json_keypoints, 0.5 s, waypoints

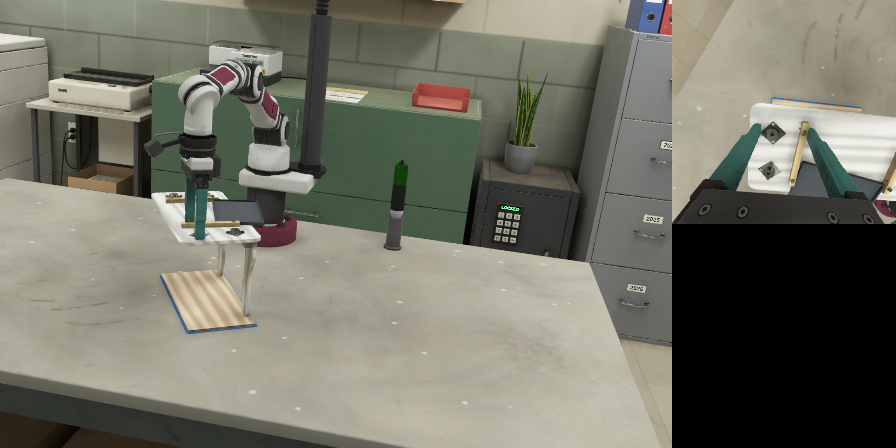R 543 10 204, 0 0 -100, -82 -57 0, 66. Camera 1778 473 669, -94 -15 -32, -19 98 9
{"arm": {"points": [542.5, 10.7, 323.8, 578.0, 34.9, 203.7, 507.2, -14.6, 203.9]}}

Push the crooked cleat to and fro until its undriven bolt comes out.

{"arm": {"points": [544.5, 12.5, 323.5, 574.0, 32.8, 203.1, 512.8, -10.2, 204.0]}}
